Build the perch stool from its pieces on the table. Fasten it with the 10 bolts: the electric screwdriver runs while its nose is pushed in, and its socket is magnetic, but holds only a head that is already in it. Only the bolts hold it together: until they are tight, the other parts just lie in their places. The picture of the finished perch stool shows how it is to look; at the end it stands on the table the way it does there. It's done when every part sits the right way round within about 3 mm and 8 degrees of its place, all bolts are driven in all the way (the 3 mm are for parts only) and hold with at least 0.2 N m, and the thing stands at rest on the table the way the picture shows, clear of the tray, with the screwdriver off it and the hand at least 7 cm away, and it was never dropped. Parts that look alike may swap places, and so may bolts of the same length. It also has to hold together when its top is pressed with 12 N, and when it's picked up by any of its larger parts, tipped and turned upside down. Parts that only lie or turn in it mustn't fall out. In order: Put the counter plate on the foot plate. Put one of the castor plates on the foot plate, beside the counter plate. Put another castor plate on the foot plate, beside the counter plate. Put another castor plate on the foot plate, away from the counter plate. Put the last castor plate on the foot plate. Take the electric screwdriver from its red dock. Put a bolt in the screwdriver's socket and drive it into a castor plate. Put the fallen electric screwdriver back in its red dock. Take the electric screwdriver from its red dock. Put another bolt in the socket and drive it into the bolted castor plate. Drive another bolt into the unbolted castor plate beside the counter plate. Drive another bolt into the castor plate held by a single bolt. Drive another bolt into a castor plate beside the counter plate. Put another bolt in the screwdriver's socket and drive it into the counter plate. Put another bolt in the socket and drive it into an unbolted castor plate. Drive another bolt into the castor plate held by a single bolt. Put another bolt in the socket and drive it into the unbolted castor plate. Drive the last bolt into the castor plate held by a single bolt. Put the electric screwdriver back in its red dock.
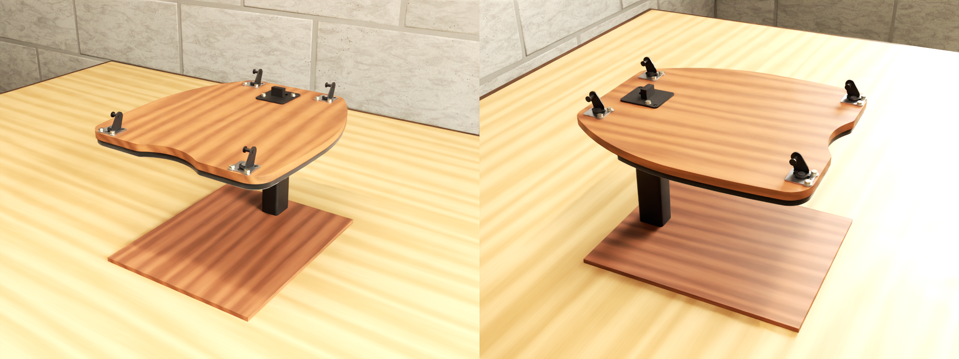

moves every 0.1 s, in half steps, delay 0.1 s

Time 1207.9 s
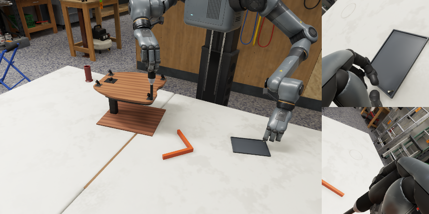C532 R489577444500599490532490406016t508531622i525566624m506562623r486543557e476561555 L613648433508598515551483584001t517466607i525441608m506456575r487460567e664566518

L491526505500494500500
L494524503500494500500
L496520501500494500500
L496516498
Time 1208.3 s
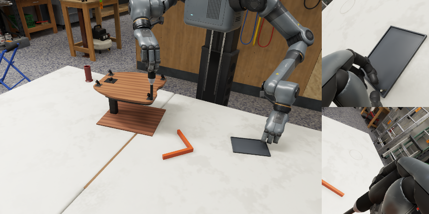C532 R489577444500599490532490406016t508531622i525566624m506562623r486543557e476561555 L611652435507598516547483586002t517467607i525440609m506456575r487460567e662570520

L497510496500498500500
hold
L499504496
hold
hold
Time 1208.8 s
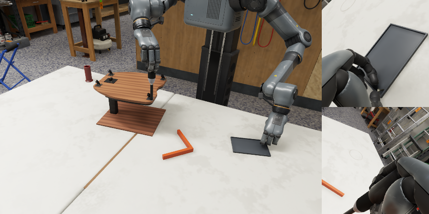C532 R489577444500599490532490406016t508531622i525566624m506562623r486543557e476561555 L611654435506599516546483587002t517467607i525440609m506456575r487460567e662571520

hold
L498504498
L498506498
L499506496
L499506494
L499506496
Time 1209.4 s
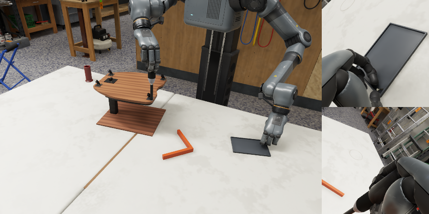C532 R489577444500599490532490406016t508531622i525566624m506562623r486543557e476561555 L611654435506599516546483587002t517467607i525440609m506456575r487460567e662571520

L499508496
L499508496
L499508496
hold
